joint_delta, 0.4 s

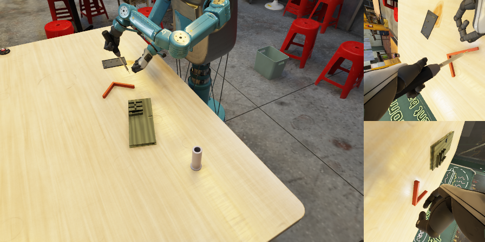R joints 49 -2 -76 98 -20 -98 -4, 489 23 87, 58 -64 -51, 65 74 -19, 3, tips 17 33 107, 18 60 108, 6 44 74. L joints 85 24 -66 95 48 -81 -33, 625 97 239, 59 44 -68, -25 90 36, 0, tips 66 -96 78, 21 -34 77, 5 -32 68. Torso joints 255. Base. Camera 839 1181 833, -36 -61 -71, -87 50 1

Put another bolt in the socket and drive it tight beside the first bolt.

R479546577578503452586500t500500500i500500500m500500500 L443701579562636655279500t499501502i500499494m501496492 B500500500
